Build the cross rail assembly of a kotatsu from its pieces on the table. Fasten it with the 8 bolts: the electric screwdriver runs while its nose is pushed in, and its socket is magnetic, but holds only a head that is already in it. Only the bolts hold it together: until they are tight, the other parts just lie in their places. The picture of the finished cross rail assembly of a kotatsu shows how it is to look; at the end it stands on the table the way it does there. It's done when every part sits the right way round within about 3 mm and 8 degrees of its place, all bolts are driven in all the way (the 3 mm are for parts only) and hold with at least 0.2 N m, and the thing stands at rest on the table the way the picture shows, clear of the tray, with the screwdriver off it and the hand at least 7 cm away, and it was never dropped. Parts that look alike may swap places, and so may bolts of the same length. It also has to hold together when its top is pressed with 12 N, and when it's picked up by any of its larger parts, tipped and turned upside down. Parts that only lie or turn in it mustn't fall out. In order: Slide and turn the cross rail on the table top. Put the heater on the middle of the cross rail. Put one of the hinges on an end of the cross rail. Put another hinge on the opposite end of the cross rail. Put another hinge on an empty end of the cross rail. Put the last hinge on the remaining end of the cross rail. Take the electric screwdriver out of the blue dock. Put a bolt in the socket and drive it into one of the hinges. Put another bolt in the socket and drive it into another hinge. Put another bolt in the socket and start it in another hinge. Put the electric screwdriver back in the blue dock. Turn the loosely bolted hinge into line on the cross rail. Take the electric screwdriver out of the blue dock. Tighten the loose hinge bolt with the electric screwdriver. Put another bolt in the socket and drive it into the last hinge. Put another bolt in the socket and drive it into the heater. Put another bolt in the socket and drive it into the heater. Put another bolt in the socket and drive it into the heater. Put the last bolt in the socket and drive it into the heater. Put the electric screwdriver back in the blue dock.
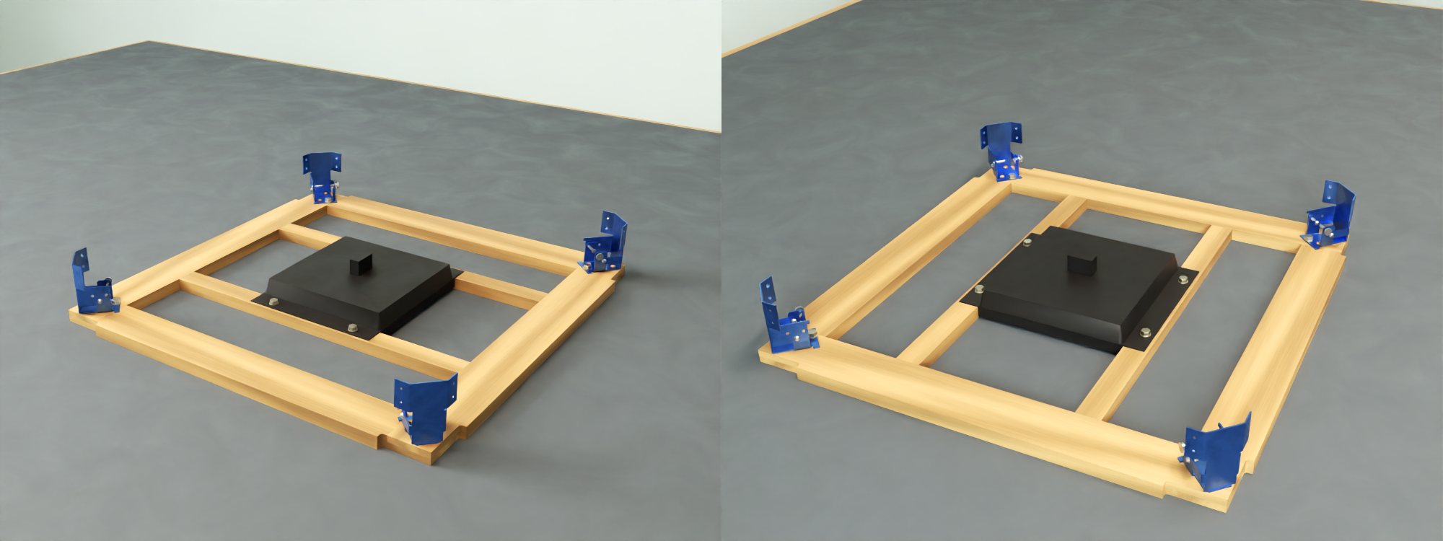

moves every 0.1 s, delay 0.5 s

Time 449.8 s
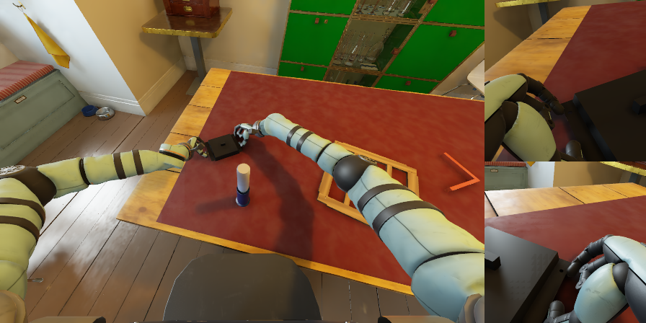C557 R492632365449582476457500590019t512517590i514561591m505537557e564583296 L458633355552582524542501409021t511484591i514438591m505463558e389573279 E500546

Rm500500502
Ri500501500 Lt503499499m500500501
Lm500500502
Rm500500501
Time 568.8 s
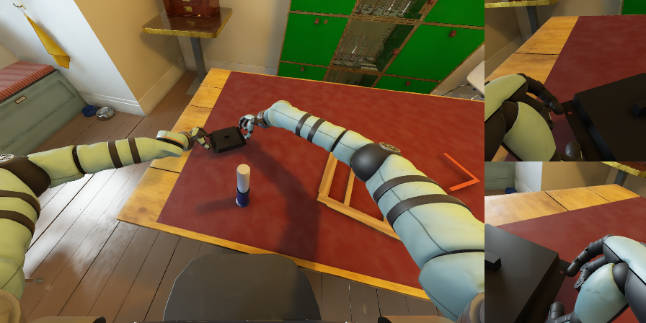C557 R497622367453586478463504593020t511516591i514561590m505536562e572575299 L463623359558579520536498407021t511484591i514437591m505463557e390567282 E500546

Lm500500505
hold
hold
hold
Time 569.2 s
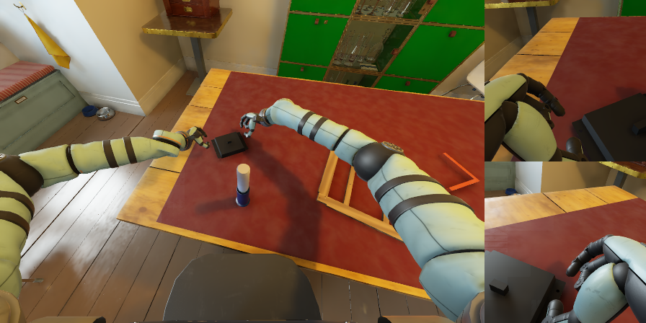C557 R500619368453586478463503593020t514517590i514562591m505536562e573574300 L460621358558579520536498407017t513482590i514440591m505463557e387565281 E500546

hold
hold
hold
hold
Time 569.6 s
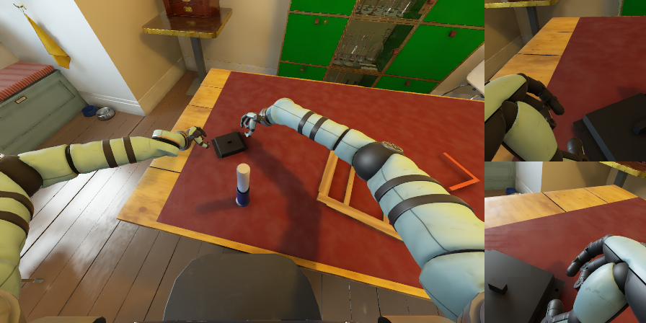C557 R499620368453585478463504593020t514517590i514562591m505536562e572575299 L461622358558579520536497407020t514483590i514438591m505463562e388566281 E500546

hold
hold
hold
hold
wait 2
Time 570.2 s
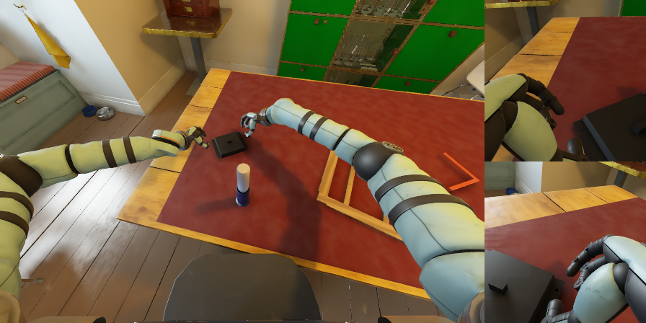C557 R499620368453585478463504593020t514517590i514562591m505536562e572575299 L460622358558579520536498407020t514483590i514438591m505463562e388566281 E500546

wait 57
R501497498t500498501i500502501 L500497499t500502500i500498500
R501493498 L500493499
R501489500501500501500 L500490498500500501500
R505487504502498503500t500499500 L499489497501499504500
R508491506502497505500 L499492497501498505500
R506505504501498504500 L500505498501498504500
R502518502501499503500 L503517500
R498522500 L504522500500500501500
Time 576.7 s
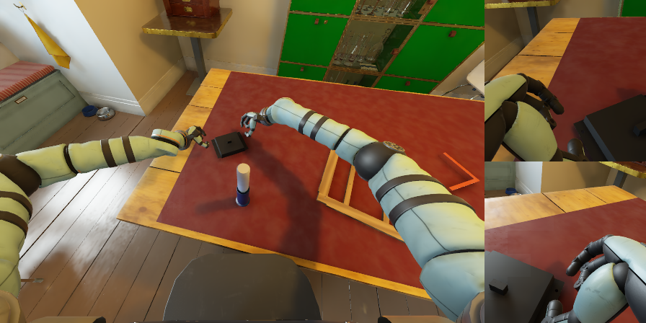C557 R499618368453585478463504593022t514515591i514563592m505536562e573574299 L460620358558579520536498407022t514484590i514436591m505463562e387564281 E500546

R497521498 L503521500e509513503
R498515497 L502515499
R499509497 L503508499
L502503499
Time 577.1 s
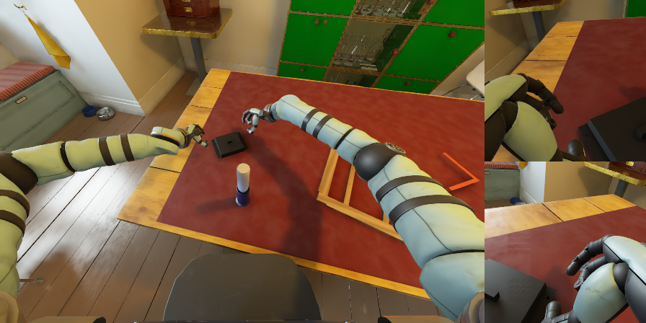C557 R501619371449583478459499591023t514515591i514564592m505536562e571578299 L460621358553582523538501407023t514485590i514436591m505463562e388567282 E500546

hold
hold
hold
hold
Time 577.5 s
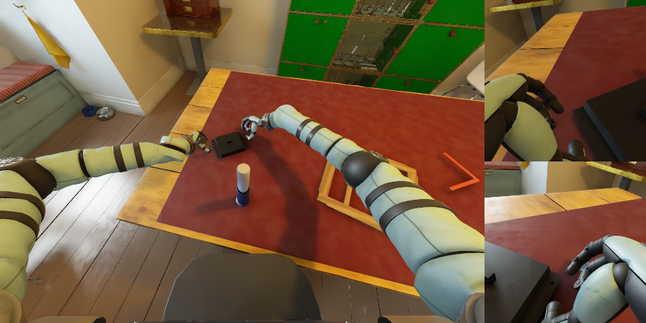C557 R501628370448583478459499591023t514515591i514564592m505536562e568581297 L461629358553582522538501407023t514485590i514436591m505463562e391571282 E500546

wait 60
R501499498 L500499500
R501505497499500500500 L502502501
R501510497 L503504502500499499500
R500510497 L503505501
R499507497 L503505500
R499504497 L502504499
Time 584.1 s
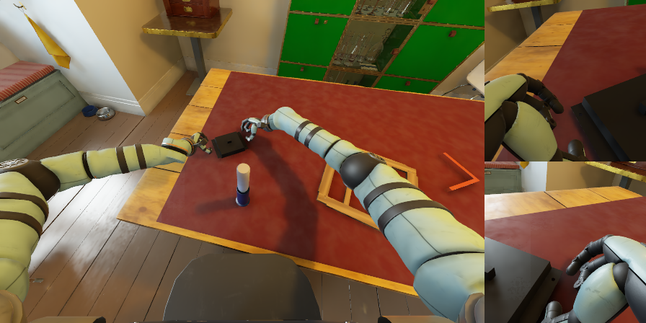C557 R501628370448583478459499591023t514515591i514564592m505536562e567582297 L461630358553582522538501407023t514485590i514436591m505463562e391571282 E500546

R499504497 L502503499
R498504496i499501500 L503501500
R496504496 L504500501
R495504496t499499501 L503499501
